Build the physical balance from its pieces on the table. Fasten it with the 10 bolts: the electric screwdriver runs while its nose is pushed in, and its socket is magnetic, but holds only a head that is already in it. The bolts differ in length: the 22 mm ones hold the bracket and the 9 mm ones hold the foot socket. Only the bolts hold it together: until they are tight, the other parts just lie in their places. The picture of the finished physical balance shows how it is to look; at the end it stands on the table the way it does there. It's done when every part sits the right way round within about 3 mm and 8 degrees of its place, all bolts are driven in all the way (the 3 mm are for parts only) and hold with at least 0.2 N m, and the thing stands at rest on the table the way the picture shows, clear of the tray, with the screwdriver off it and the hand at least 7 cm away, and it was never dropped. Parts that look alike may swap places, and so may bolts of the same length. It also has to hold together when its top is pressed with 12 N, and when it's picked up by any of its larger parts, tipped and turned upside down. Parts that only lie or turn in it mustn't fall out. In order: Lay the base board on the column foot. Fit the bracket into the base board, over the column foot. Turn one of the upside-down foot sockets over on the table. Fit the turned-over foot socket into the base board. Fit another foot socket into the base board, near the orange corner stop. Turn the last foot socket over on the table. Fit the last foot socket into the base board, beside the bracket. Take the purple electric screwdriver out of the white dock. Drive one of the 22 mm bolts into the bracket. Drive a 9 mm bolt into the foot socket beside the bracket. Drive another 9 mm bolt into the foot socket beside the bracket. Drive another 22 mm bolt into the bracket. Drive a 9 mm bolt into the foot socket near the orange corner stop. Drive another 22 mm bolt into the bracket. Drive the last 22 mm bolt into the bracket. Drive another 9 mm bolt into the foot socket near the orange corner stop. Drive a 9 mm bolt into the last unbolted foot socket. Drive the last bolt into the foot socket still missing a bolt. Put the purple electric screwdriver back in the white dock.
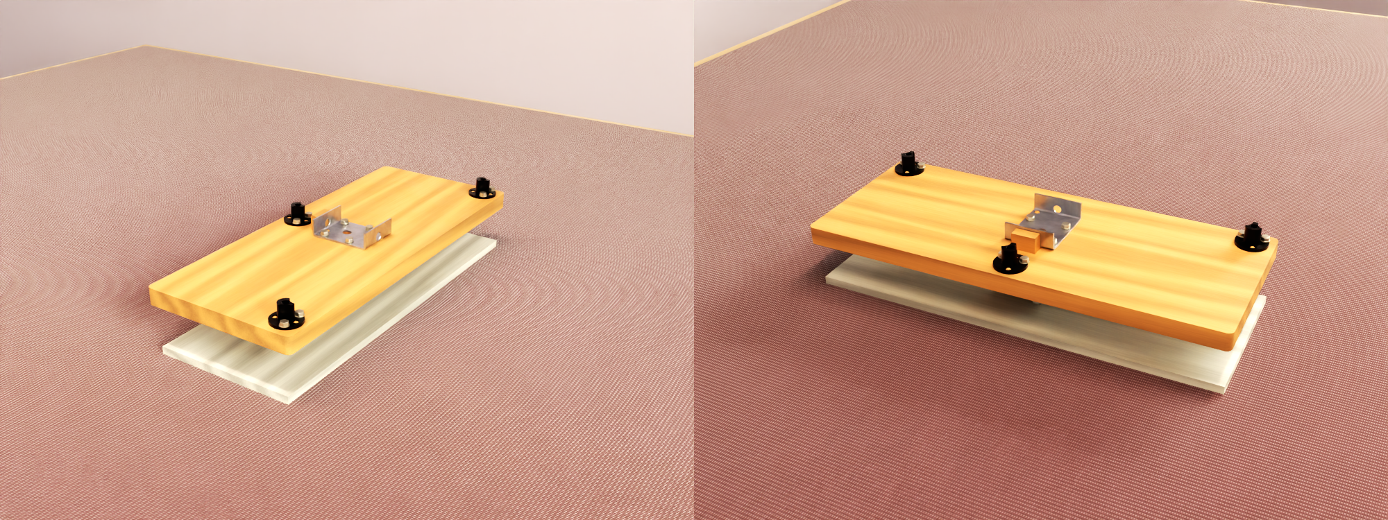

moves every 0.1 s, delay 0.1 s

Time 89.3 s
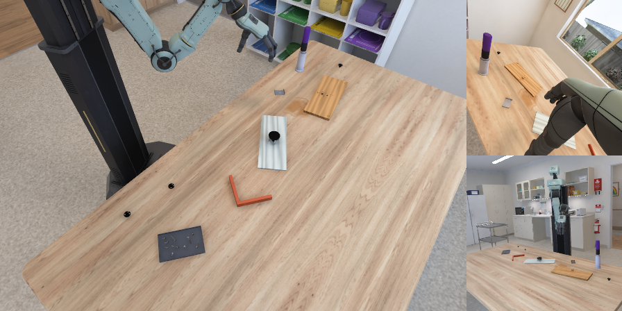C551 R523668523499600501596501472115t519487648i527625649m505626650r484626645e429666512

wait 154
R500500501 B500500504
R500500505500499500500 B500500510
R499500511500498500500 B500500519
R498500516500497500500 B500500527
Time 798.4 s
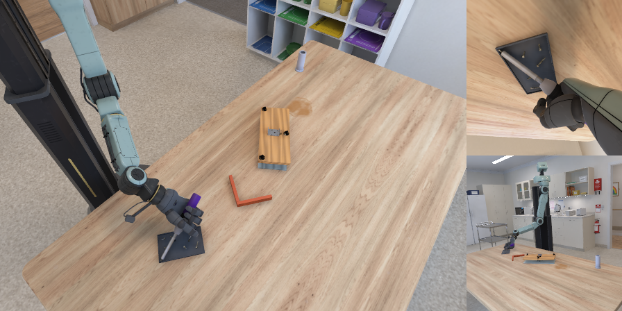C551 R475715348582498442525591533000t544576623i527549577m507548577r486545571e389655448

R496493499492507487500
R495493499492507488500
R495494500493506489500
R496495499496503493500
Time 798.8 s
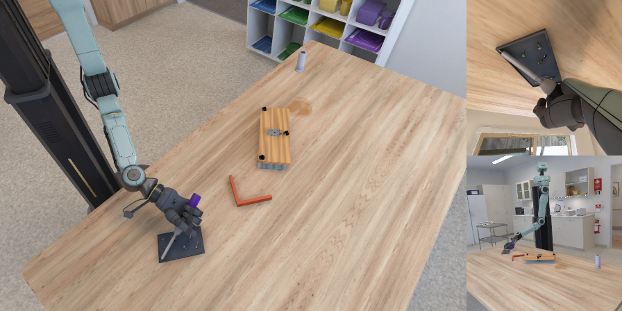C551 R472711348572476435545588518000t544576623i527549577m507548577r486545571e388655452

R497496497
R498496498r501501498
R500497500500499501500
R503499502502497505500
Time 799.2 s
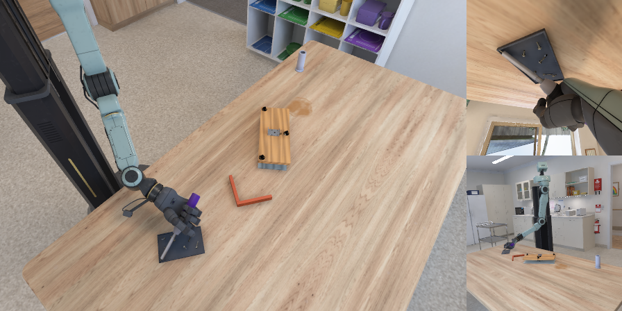C551 R471709347569472434549586515000t544576623i527549577m507548577r487545571e388655452

R505501503505494509500
R505503504507493511500
R505505503508492513500
R506506502509492514500m499507496r499502498
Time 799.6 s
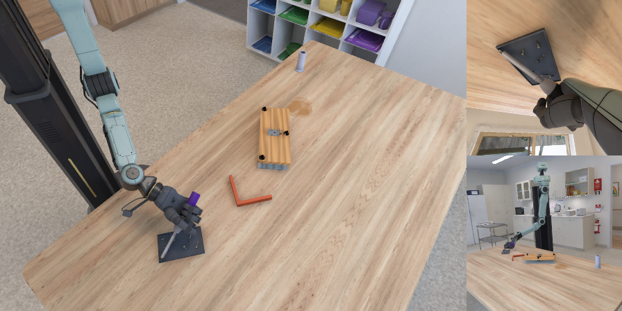C551 R473711349578486438536590525000t544576623i527549577m507548577r487545571e388655451

R505506501509492514500
R504508503509492514500
R504507503509492514500
R503506504509492515500
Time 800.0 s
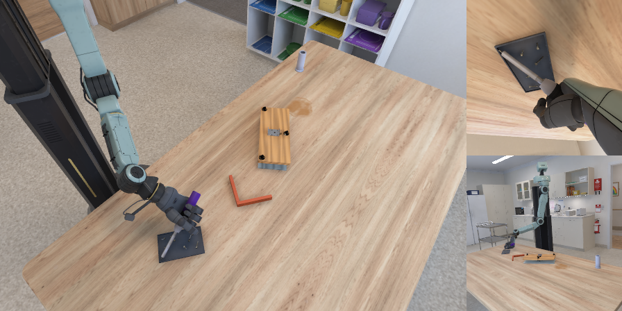C551 R476716351585510448514591540000t544576623i527549577m506548577r486545571e391654445

R502506504509492515500r500501497
R502507505509492514500
R503507505509491514500m500507495
R502506505509491514500
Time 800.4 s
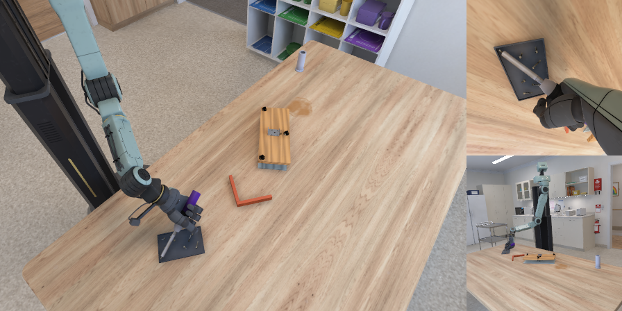C551 R476720353586533461490586551000t544576623i527549577m506548577r486545571e396651437

R501505505509492514500
R501505506510492515500
R500505506509492514500
R500503504506495509500m501507496
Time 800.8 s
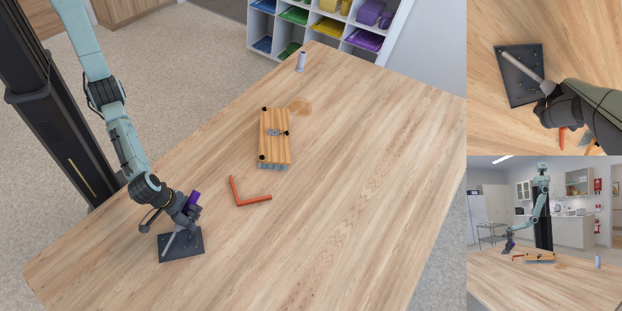C551 R476723356581554477466574558000t544576623i527549577m507548577r486545571e403645427

hold
hold
R499498501500499501500
hold
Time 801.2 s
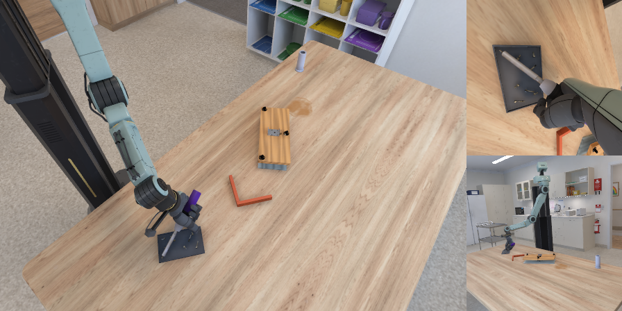C551 R476724357579559482461570560000t544576623i527549577m507548577r487545570e405644425

hold
hold
hold
Rm499507496r500502498
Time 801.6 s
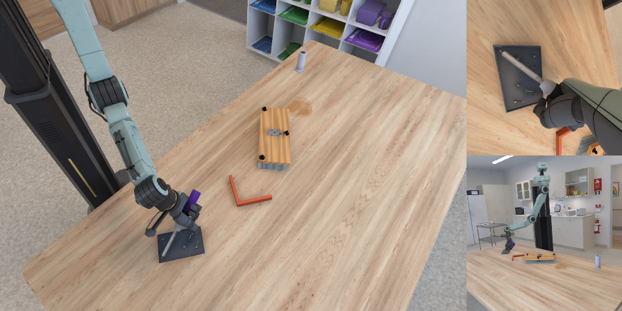C551 R476724357579559482461570559000t544576623i527549577m507548577r487545571e405644425

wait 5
Rm500507496
hold
hold
hold
Ri501507493
hold
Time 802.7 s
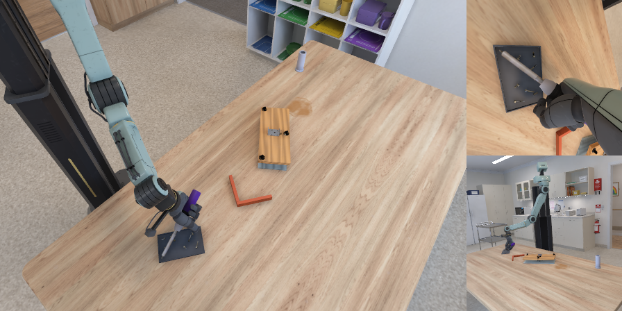C551 R476724357579559482461570559000t544576623i527549577m507548577r487545571e405644425

hold
hold
hold
hold
Rm501507496
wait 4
Rm500507496
hold
hold
Rm499506496
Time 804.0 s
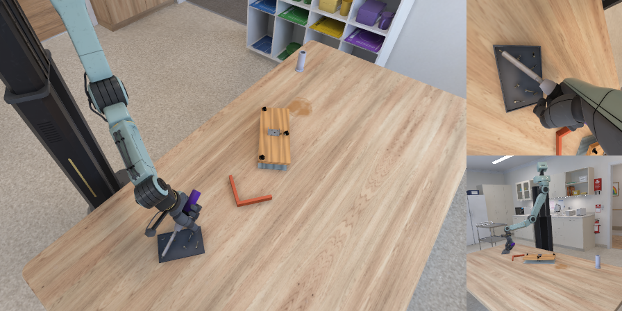C551 R476724357579559482461570559000t544576623i527549577m507548577r487545571e405644425

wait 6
Rr500501497
hold
hold
Ri500507493
hold
hold
R500500503499499501500
R502500514496495503500
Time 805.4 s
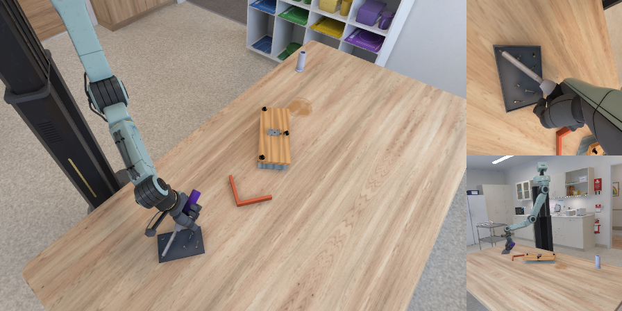C551 R476724357579559482460570559000t544576623i527549577m507548577r487545570e404645426

R503500526493490504500m501507496
R504499532491487505500i501507493r500502498
R503499533490486505500
R502500531490485505500
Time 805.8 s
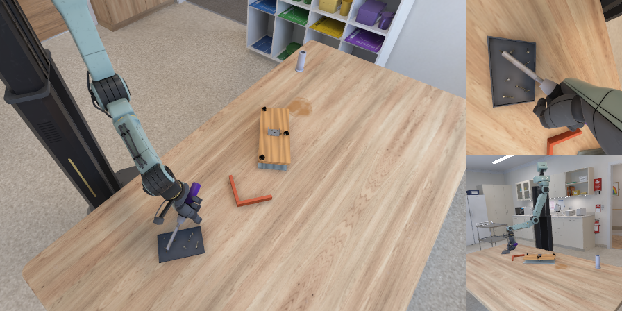C551 R477725369578562488448574543000t544576623i527549577m507548577r487545571e402650438

R500501530490485505500
R498501529490485505500
R497501528490485505500
R496500526491484505500m499507496
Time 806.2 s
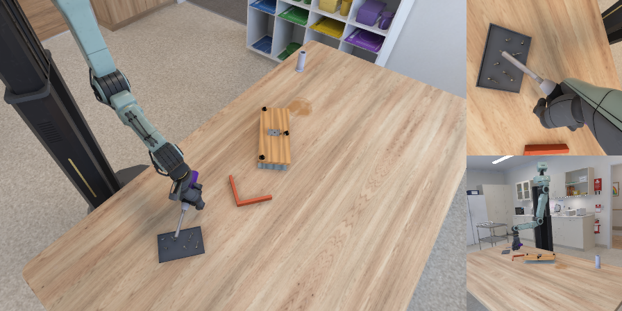C551 R477725382575566495436574518000t544576623i527549577m508548577r487545571e397654450

R495499524491484505500
R495499523491485506500
R494500522491485506500
R493501520491484505500
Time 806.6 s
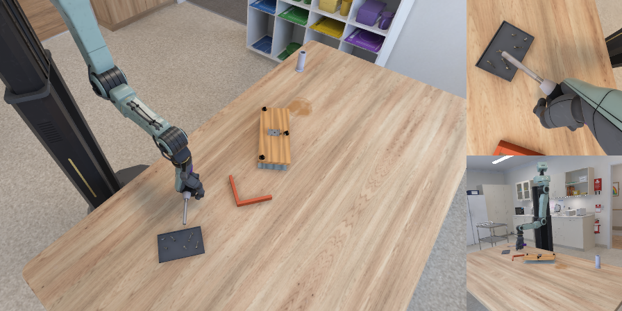C551 R474726393570572503429570491000t544576623i527549577m507548577r487545571e392656458

R493502518491485505500
R494502516491485506500
R495501514491484506500
R494502512492484506500m500507495
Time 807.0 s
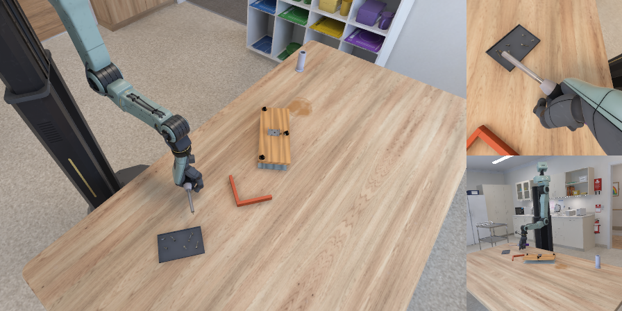C551 R471727401563578508429561464000t544576623i527549577m507548577r487545571e386657464

R493502510492485506500
R493503509491485506500
R494502507491485506500
R494502506492485506500
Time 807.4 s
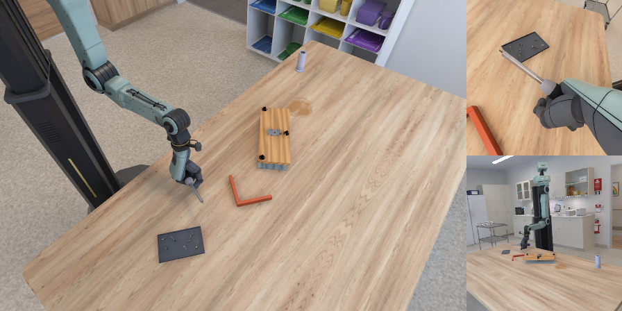C551 R467729405553584512436549440000t544576623i527549577m507548577r487545571e382657467

R495502504492484506500r499501498
R495503503491484506500
R495503501491485506500
R497502500491485507500
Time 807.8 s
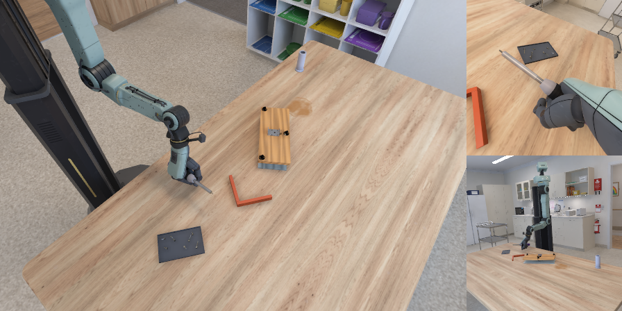C551 R465730407542590512450535421000t544576623i527549577m507548577r486545571e378657469

R498501499491485507500m501507496
R499500498491485507500
R500500497492485507500
R501499497492486507500m500507496r500502497
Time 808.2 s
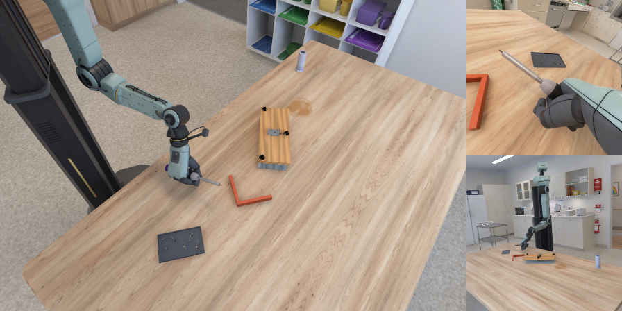C551 R463731406530595509468519407000t544576623i527549577m507548577r486545571e377657470

R502497496491485506500
R503496495491485507500r501502497
R505495495491486507500
R507494494490486507500
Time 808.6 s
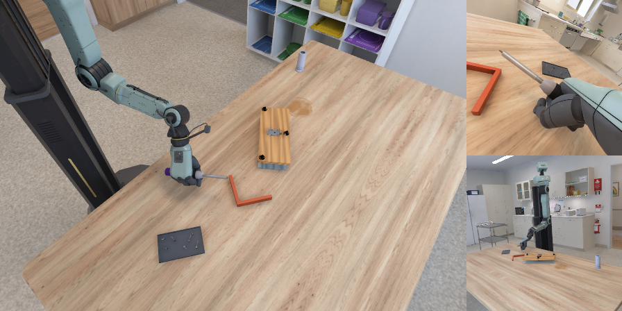C551 R464731404519598502489504401000t544576623i527549577m507548577r487545571e376657470

R508493494490485507500
R509491494491485507500
R510490494491486507500
R512489495490486507500m499507496
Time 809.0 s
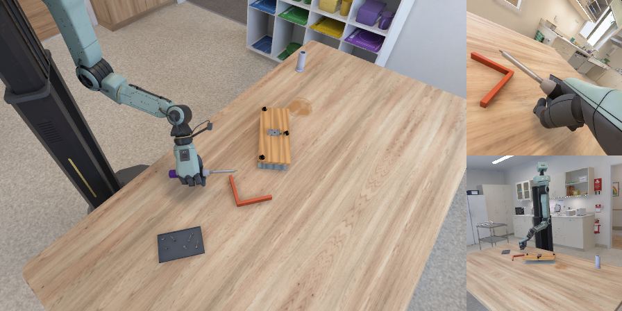C551 R467728400509599491512490401000t544576623i527549577m507548577r487545571e377657469

R514488496490486507500
R515487496490486508500r499501498
R517486496490486508500
R518486497490486507500
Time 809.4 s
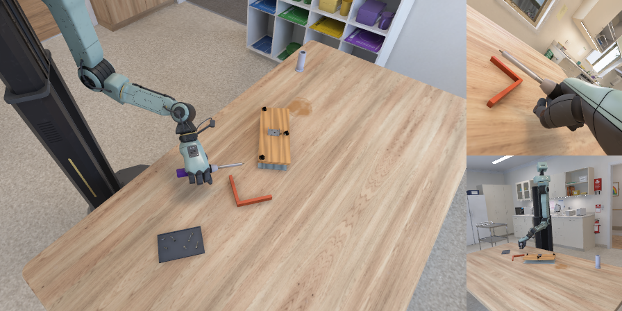C551 R473723398500597476535478409000t544576623i527549577m507548577r487545571e380657468

R518486498490487507500
R519485499490487507500m500507496
R521485500490486507500
R523484502490487507500
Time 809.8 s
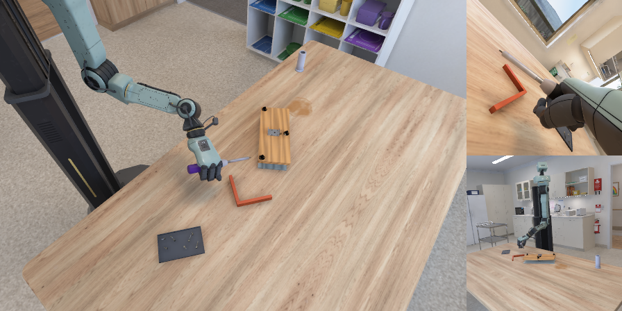C551 R482716396496592461556470423000t544576623i527549577m507548577r486545571e383657467

R525483503489487507500
R527482504489487507500
R528482505489487507500
R528482507489487507500r501502498
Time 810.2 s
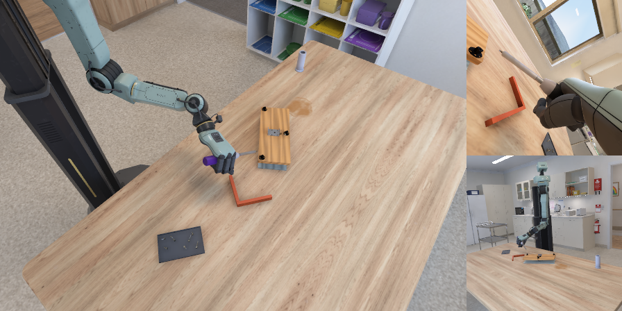C551 R493709397495583445574466442000t544576623i527549577m507548577r486545571e389657466

R527482508489488507500
R529482510489488507500m501507496
R531481512488488507500
R530481515488488507500
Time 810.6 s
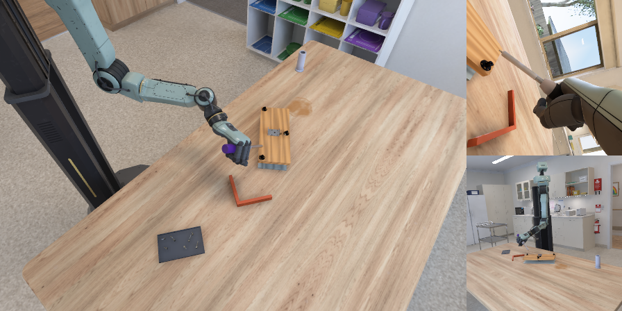C551 R506700400498571430587467463000t544576623i527549578m507548577r487545571e396656465

R530481518488488507500
R530481518488488506500r499501497
R531482519488488506500
R531484521488489506500m499507496
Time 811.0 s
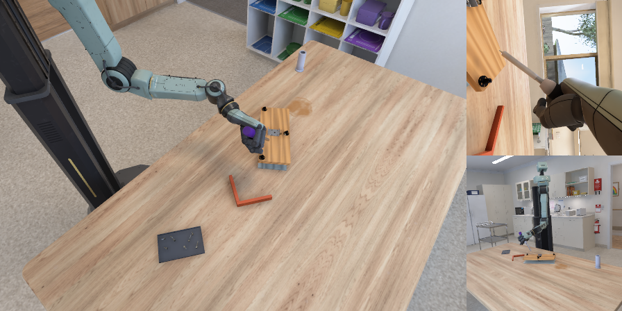C551 R520692407505556417595471486000t544576623i527549577m508548577r487545571e403654466

R531485523487489506500
R530486525487489506500
R529487527487489506500
R529487529487489506500r500502498
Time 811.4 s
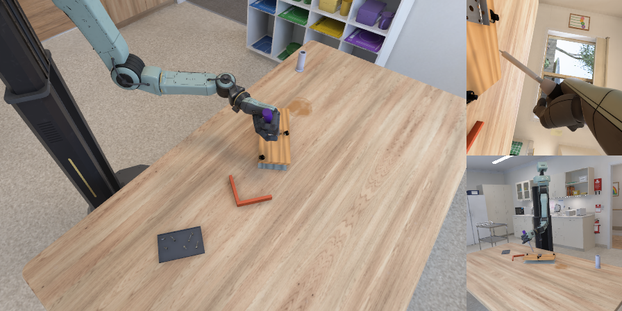C551 R534685417515538409598480507000t544576623i527549577m507548577r486545570e411652468

R529488530487489506500
R528488532486489505500
R526490533486490505500
R524495532487491505500
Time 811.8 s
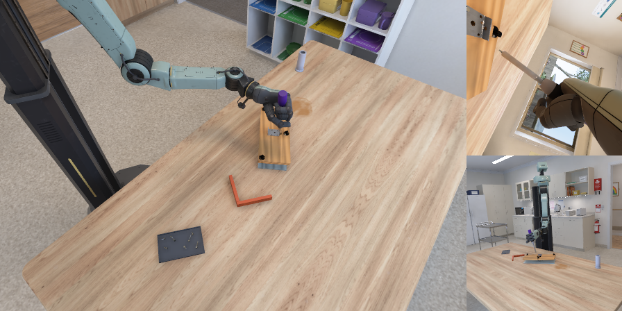C551 R547679431527518406596493526000t544576623i527549577m507548577r487545571e419649471

R522501530489491504500
R519505527490492503500
R515507521492494503500
R509510512496496502500
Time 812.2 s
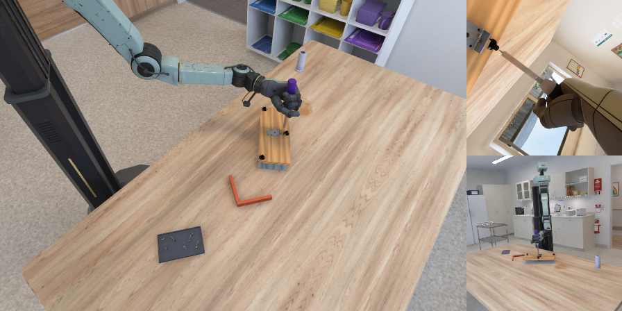C551 R557679444538502407593504538000t544576623i527549577m507548577r487545571e427646475

R503512503
R500509499i501507492
Rm501507496
hold
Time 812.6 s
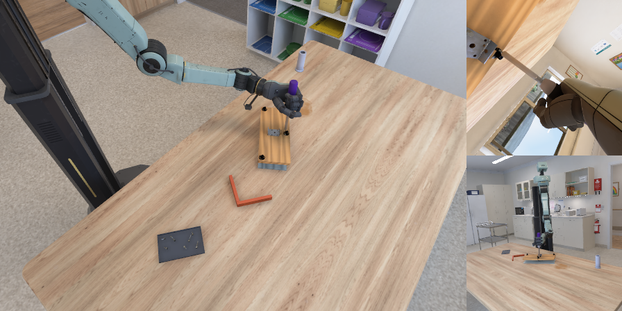C551 R559683446540500408592506540000t544576623i527549577m507548577r487545571e429644475

R499500500502500500500
hold
hold
hold
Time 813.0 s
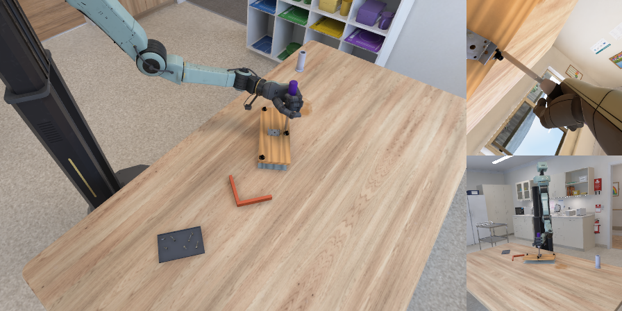C551 R558683446540501408592506540000t544576623i527549577m507548577r487545571e428645475

Rm499507495
R500499500
Ri501507493
Rm500507496
hold
hold
hold
hold
hold
Ri500507493
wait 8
Ri501507493
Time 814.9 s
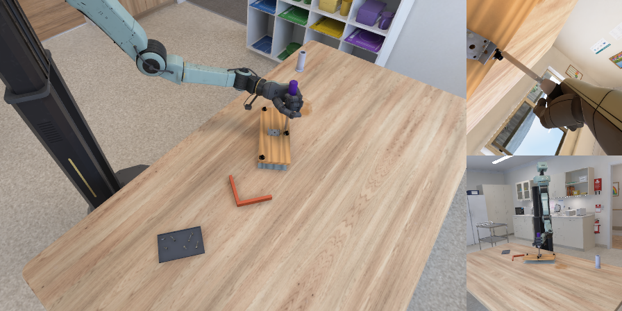C551 R558683446540501408592506540000t544576623i527549577m507548577r487545571e428645475

Rr501501497
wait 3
Rr500502498
Rr499502498
hold
hold
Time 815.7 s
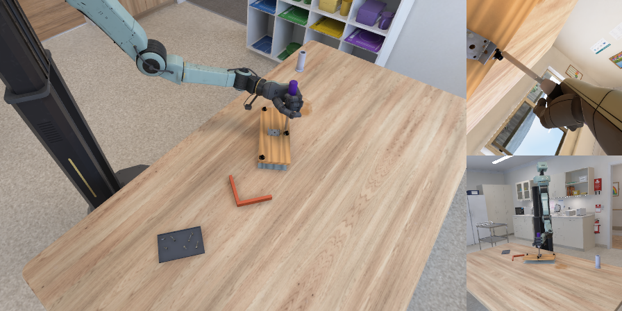C551 R558683446540501408592506540000t544576623i527549577m507548577r487545571e428645475

Rm500507497
hold
hold
Rm500507496
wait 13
R500499498
R500499497
hold
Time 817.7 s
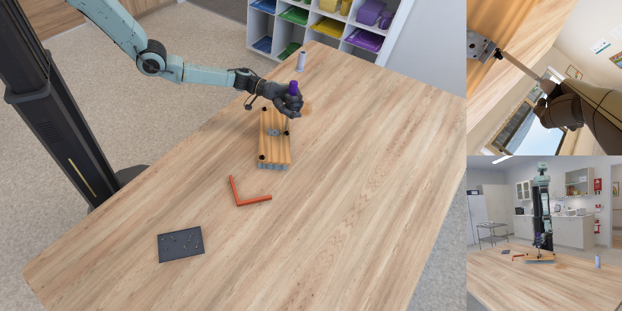C551 R558683445540501408592506540000t544576623i527549577m507548577r487545571e428645475

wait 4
R500500500
R500503500e501504500
R500505500e500507500
R500505500m499507495
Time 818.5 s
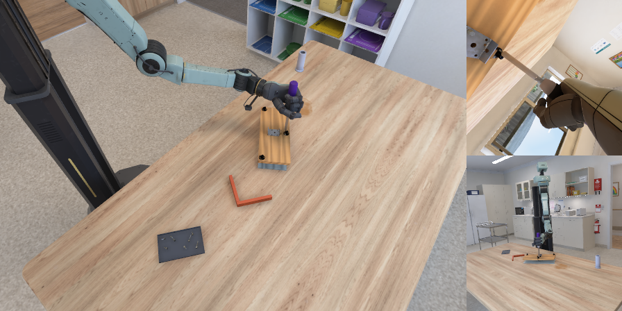C551 R558684445540501408592506540000t544576623i527549577m507548577r487545571e428646475

R500501500
hold
hold
Rm500507496
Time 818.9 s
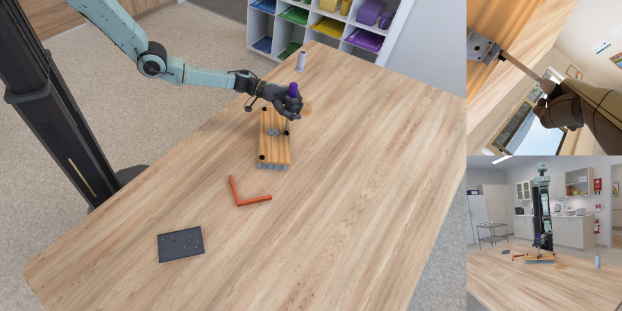C551 R558684445540501408592506540000t544576623i527549577m507548577r487545571e429646475

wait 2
R500499501
R499499502
R499500502500500500500
R500502502
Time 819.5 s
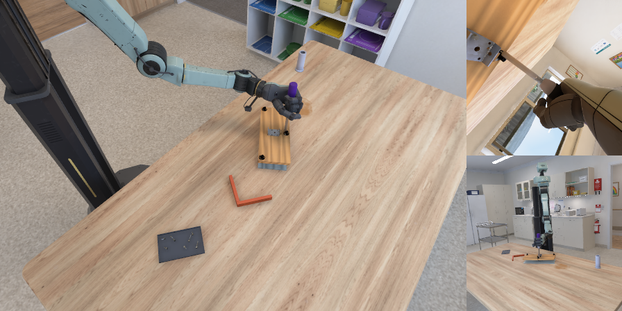C551 R558684445540500408592506540000t544576623i527549577m507548577r487545571e428646475

Rm501507496
hold
hold
hold
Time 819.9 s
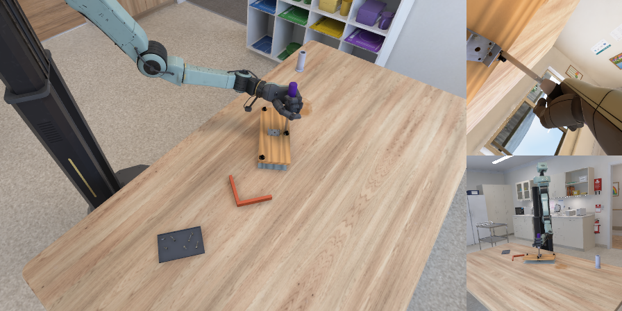C551 R558684445540500408592506540000t544576623i527549577m507548577r487545571e429646475

hold
R500501500
R501501498
R501500497
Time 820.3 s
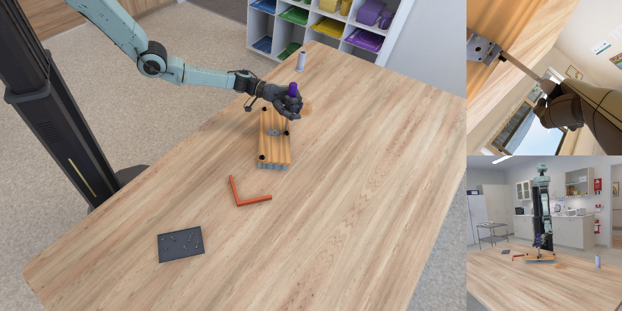C551 R559685445540501408592506540000t544576623i527549577m507548577r487545571e429646475

R500500501m499507496
R499500503r501501497
R498500501
R498500498
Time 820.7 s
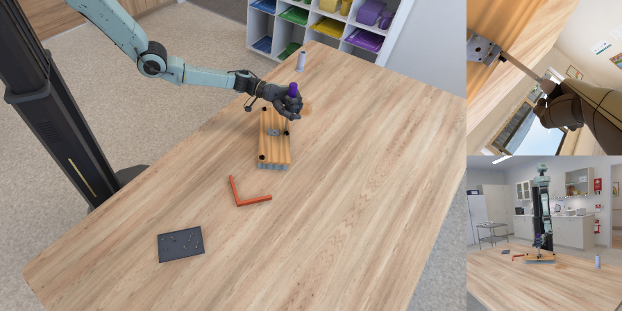C551 R558685445540501408592506540000t544576623i527549577m507548577r487545570e429646475

R502500499r500502498
R504500501
R502500501m500507496
R499500500500500500500
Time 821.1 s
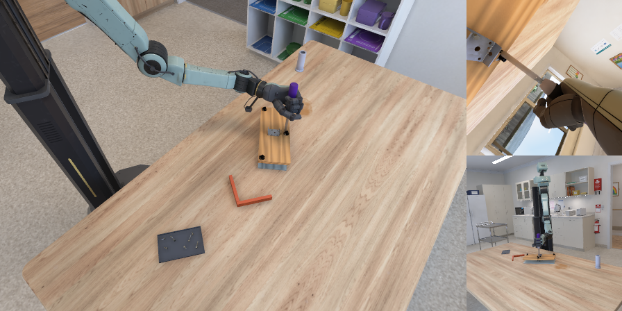C551 R559685445540501408591506540000t544576623i527549577m507548577r487545571e429646475

R498500500r499501497
hold
hold
hold
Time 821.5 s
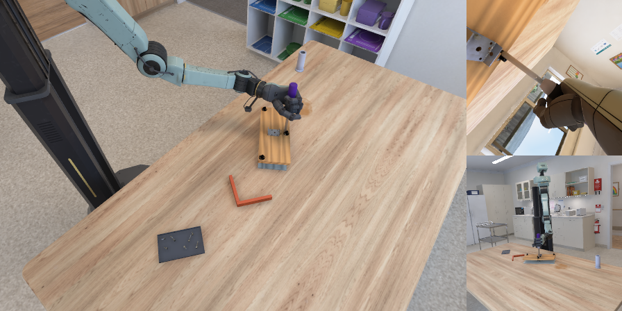C551 R558685445540501408592506540000t544576623i527549577m507548577r486545570e429646475

hold
R500501500r500502498
R500502500
R500503500499500500500
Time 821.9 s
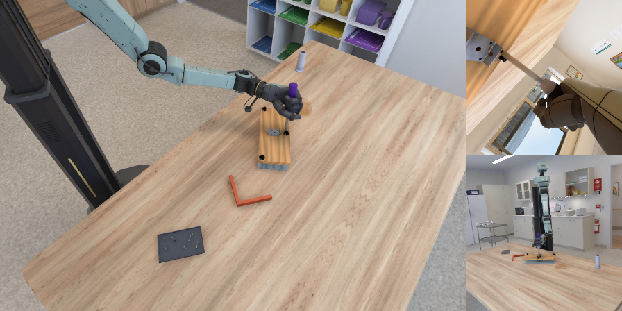C551 R559685445540501408592506540000t544576623i527549577m507548577r486545571e429646475

R500504500
hold
R500503500498500500500
R500503500
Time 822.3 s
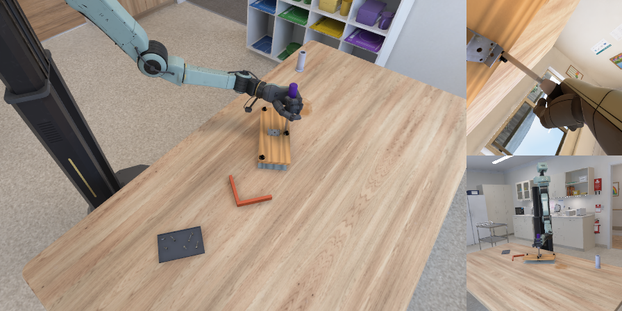C551 R559685445540500408592506540000t544576623i527549577m507548577r486545571e430646475

Rm501507496
hold
hold
R499503500
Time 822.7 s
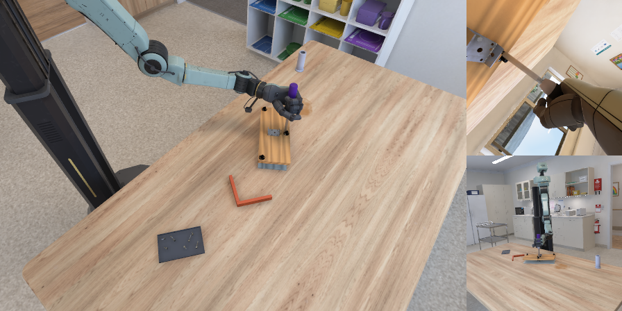C551 R559685445540501408591506540000t544576623i527549577m507548577r486545571e430645475

Rm500507496
R499503500
hold
hold
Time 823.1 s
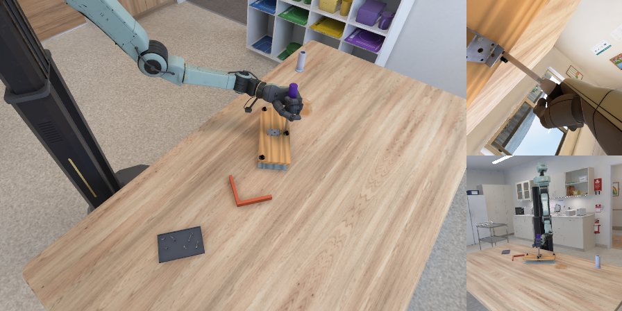C551 R559686445540500408591506540000t544576623i527549577m507548577r486545571e430646475

R500504500
hold
R499503499i501508494
Rr501501497
